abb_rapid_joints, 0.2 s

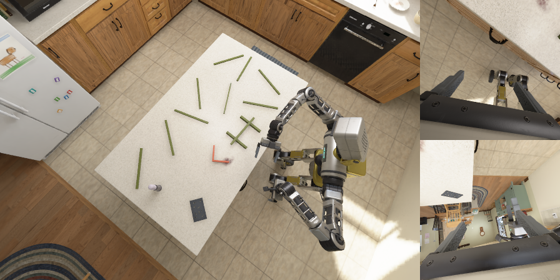R joints 112 19 -104 86 -27 37 -51, 456 131 306, -3 86 -51, -100 -4 -1, 110. L joints -25 120 37 116 118 -86 41, 362 302 244, 0 0 -100, 0 -100 0, 110. Torso joints 335. Base. Camera 765 445 1364, 5 -30 -95, -96 -28 4
T_ROB_R: MoveAbsJ [111.6,18.7,-103.8,86.4,-27.3,36.6,-51.3], vmax, fine, tool0;
T_ROB_R: g_MoveTo 110.0;
T_ROB_L: MoveAbsJ [-25.2,119.8,37.2,115.6,117.7,-86.0,40.6], vmax, fine, tool0;
T_ROB_L: g_MoveTo 110.0;
Set_torso [334.5];
Set_base [0.0,0.0,0.0];

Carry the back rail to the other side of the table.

T_ROB_R: MoveAbsJ [110.3,18.9,-107.6,86.5,-20.1,21.8,-39.6], vmax, fine, tool0;
T_ROB_L: MoveAbsJ [-25.3,119.7,37.1,115.7,117.6,-85.8,40.7], vmax, fine, tool0;
Set_torso [336.0];
Set_base [0.0,-0.1,0.0];
